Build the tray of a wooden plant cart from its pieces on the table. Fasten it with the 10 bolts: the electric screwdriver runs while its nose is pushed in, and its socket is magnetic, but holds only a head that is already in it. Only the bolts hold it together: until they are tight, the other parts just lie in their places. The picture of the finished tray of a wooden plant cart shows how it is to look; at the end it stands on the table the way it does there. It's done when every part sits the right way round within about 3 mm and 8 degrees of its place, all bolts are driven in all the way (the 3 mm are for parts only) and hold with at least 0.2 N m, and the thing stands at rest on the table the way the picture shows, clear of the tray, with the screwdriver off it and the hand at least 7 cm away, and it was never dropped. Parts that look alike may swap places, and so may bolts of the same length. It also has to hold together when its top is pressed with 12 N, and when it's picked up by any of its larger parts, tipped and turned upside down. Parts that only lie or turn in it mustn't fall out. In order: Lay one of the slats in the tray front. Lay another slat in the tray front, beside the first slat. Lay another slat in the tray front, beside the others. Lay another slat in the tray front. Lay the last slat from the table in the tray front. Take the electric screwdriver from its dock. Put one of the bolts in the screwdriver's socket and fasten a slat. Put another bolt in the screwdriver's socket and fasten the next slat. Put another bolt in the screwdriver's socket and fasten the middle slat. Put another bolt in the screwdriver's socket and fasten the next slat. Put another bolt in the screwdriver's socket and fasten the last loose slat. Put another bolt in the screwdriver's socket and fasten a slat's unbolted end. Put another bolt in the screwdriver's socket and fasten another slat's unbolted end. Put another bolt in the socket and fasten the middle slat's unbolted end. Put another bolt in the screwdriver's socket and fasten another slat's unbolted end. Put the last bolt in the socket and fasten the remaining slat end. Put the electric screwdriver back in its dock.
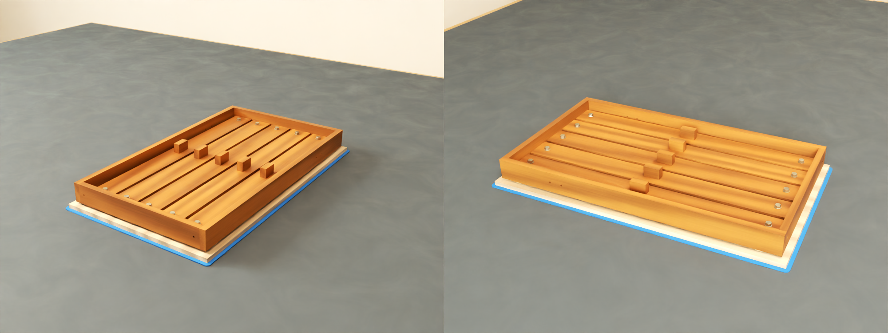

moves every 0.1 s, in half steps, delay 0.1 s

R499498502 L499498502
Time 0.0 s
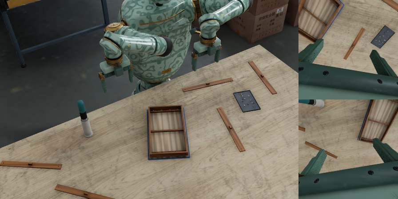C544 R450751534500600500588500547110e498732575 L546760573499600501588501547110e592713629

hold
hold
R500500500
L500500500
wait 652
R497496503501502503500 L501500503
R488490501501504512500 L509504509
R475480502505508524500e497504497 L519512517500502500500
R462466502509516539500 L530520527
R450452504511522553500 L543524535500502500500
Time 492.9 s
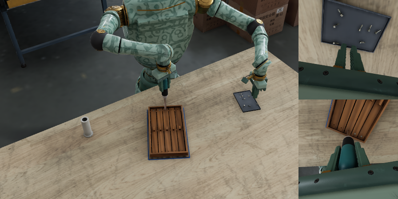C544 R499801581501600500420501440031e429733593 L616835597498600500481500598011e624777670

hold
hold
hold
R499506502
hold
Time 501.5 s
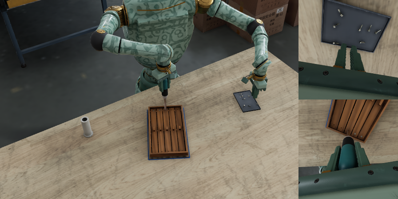C544 R499801581501600500420501440031e429733593 L616835597498600500481500598011e624777670

hold
hold
hold
hold
hold
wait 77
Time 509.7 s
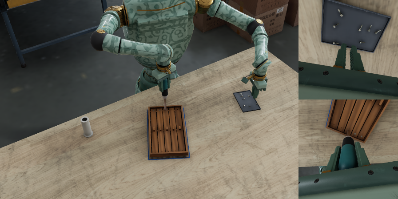C544 R499801581501600500420501440031e429733593 L616835597498600500481500598011e624777670

hold
hold
hold
hold
hold
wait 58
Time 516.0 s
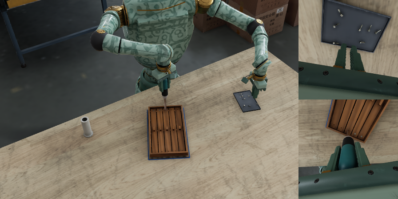C544 R499801581501600500420501440031e429733593 L616835597498600500481500598011e624777670

hold
hold
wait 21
L500500500500504500500
R499502502 L501500498500512500500
R499496502 L502500495500524500500
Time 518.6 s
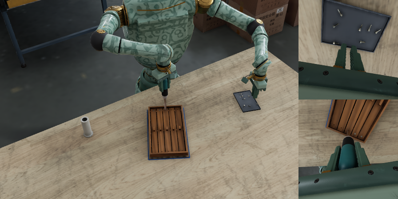C544 R499801581501600500420501440031e429733593 L616835597498600500484500599011e624777670

R500488500 L505498489500540500500
R502478501 L509498484500556500500
R506458501 L511498481500574500500
R514444502 L512498479498586499500
R528434502 L513498477498590499500
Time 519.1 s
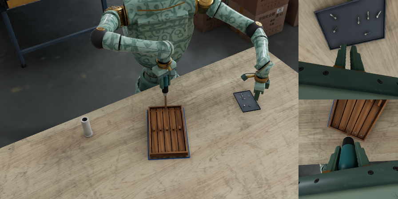C544 R500795581501600500420501440031e429731594 L618835593498600500536501593011e622778666

R539430502 L513500477501592498500
R553430500 L511498476501594498500
R564432500 L509496475500594500500
R572434502 L506496476498594499500
R577436500 L499496478498594499500
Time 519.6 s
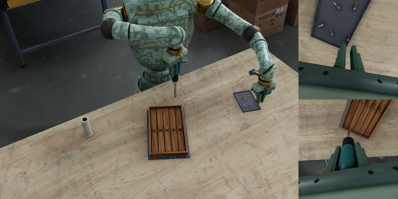C544 R514776581501600501420501440031e441721597 L621835586498600500595502531011e618779659

R575436499 L493496481500594500500
R571438499 L487496485500594500503
R559446500 L482498492498592499500
R548456500 L478498499498592499496
R535468500 L473500506500594500500
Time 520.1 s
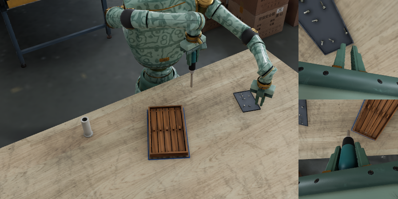C544 R533760580501600501420501440031e464714605 L618834582498600500583502444013e614780655

R522478501 L473500507500594500500
R508488501 L474500510500592500500
L475500513500592500500
L476502515500592500500
L478504514500588500500
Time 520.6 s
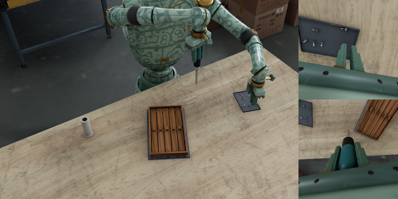C544 R537756580501600500420501440031e471713609 L611834584498600500507500400010e614783657

L479502512500576500500
L482500510500560500500
L490500508500544500500
L493500506500528500500
L497498503500512500500
